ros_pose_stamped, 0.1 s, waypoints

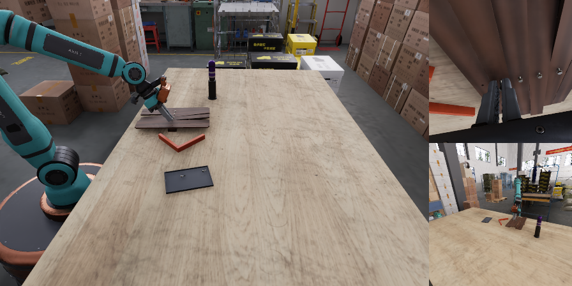R 535 54 43, 51 -6 -86, 13 99 0, 6. Base. Camera 601 -898 572, 10 81 -58, 99 -14 -1
pose: {position: {x: 0.5346, y: 0.0544, z: 0.0430}, orientation: {x: 0.064, y: 0.962, z: -0.015, w: 0.265}}
gripper: {position: 0.0060}
base: {forward: 0.0000, left: 0.0000, turn_left: 0.000}

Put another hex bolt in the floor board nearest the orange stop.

pose: {position: {x: 0.5377, y: 0.0554, z: 0.0408}, orientation: {x: 0.062, y: 0.961, z: -0.016, w: 0.270}}
gripper: {position: 0.0000}
base: {forward: 0.0007, left: -0.0007, turn_left: 0.000}
